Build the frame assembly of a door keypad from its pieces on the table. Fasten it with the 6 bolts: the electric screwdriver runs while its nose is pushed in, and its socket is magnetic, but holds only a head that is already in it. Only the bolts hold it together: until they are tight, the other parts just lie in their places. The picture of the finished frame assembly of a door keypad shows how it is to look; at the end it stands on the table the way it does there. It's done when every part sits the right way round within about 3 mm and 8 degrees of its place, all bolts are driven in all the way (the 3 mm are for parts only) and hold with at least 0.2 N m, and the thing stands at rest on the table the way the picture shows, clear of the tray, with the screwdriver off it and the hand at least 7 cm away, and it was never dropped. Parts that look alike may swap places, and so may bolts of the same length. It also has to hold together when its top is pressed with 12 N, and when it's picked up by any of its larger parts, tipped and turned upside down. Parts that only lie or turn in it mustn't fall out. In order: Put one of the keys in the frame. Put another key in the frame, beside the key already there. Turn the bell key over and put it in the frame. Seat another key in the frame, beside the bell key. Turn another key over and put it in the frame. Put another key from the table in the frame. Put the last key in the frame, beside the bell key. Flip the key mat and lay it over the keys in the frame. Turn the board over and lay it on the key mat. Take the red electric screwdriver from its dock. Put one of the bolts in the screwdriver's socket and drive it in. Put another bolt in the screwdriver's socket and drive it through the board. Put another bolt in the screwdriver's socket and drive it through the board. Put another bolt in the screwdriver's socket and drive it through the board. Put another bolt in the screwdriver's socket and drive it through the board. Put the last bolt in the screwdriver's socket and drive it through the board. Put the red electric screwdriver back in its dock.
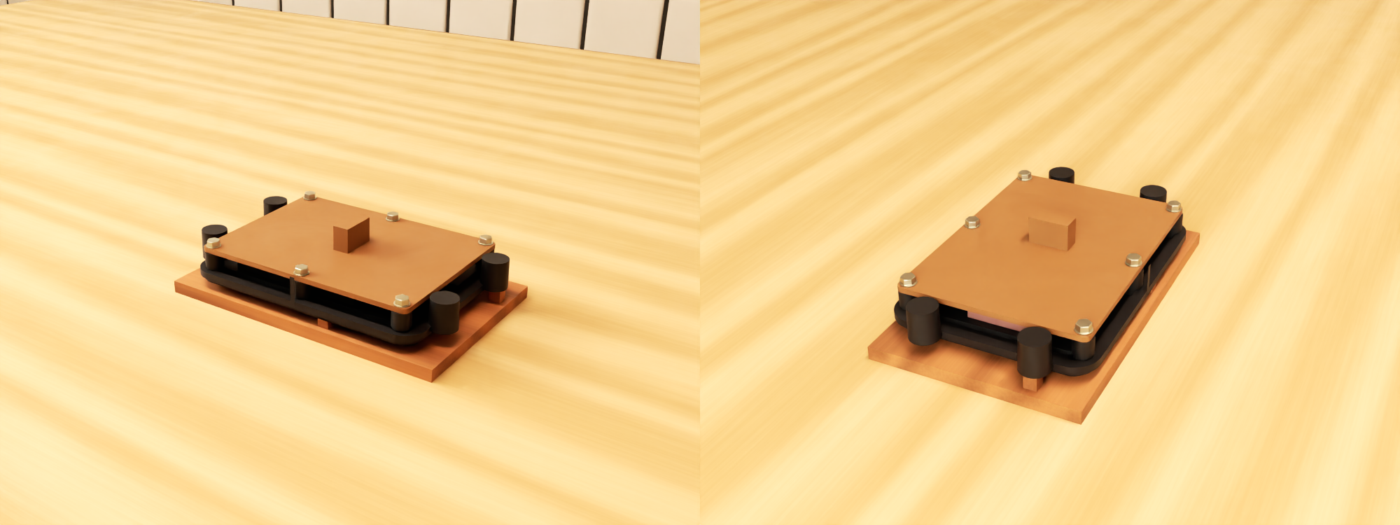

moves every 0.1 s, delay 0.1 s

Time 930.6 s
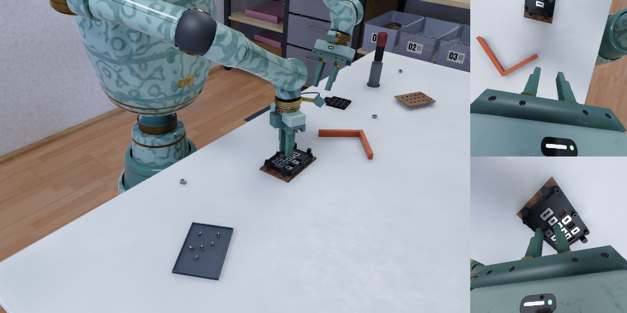C534 R536664502503600494538493408023e480572475 L564638550472591468425500567032e557572634

R499496502501492501500
R500497503502488502500
R501498503502484502500
R501499504502481501500
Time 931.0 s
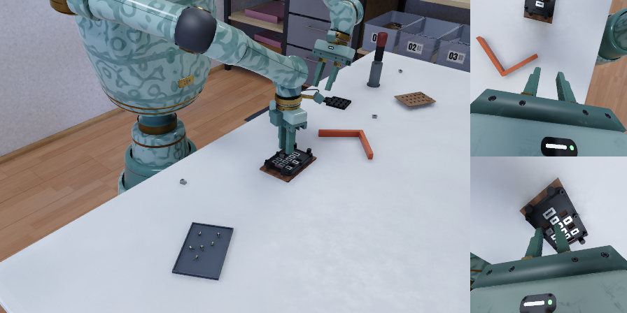C534 R535662503502600495549495413023e480571475 L564638550472591468425500567032e557572634

R501499504502481501500
R501499503502483501500
R501499502502486501500
R501499501502490501500
